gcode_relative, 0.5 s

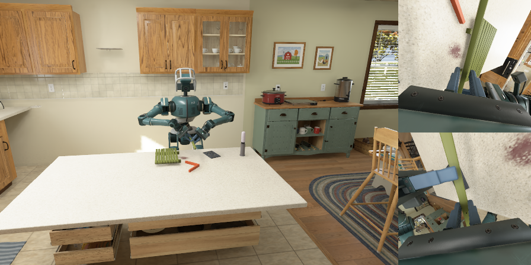R 455 -8 901, 0 70 -71, 1 -71 -70, 17. L 525 6 899, 0 -71 -71, 0 -71 71, 22. Base. Camera 2479 -269 1568, -95 16 -29, 16 99 0

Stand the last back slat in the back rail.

T1 G91 G1 X0.0 Y0.0 Z0.0 A0.0 B0.0 C0.0 S0.9
T2 G91 G1 X0.1 Y2.7 Z2.6 A0.0 B0.0 C0.0 S59.6
